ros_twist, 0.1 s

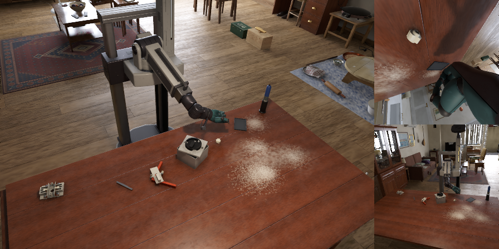R 583 277 890, 59 80 -2, -57 40 -72, 0, tips 19 41 103, 20 54 103, 6 32 75, -8 29 67, -17 31 60. Base. Camera 1515 -552 1919, -65 38 -66, 48 88 3

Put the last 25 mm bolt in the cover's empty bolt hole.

twist: {linear: {x: 0.006, y: -0.019, z: 0.021}, angular: {x: 0.20, y: 0.33, z: -0.17}}
gripper: {position: 0.000}
thumb: {thumb_x: 0.000, thumb_y: 0.000, thumb_z: 0.000}
index: {index_x: 0.000, index_y: 0.000, index_z: 0.000}
middle: {middle_x: 0.000, middle_y: 0.000, middle_z: 0.000}
ring: {ring_x: 0.000, ring_y: 0.000, ring_z: 0.000}
little: {little_x: 0.000, little_y: 0.000, little_z: 0.000}
cmd_vel: {linear: {x: 0.000, y: 0.000}, angular: {z: 0.00}}
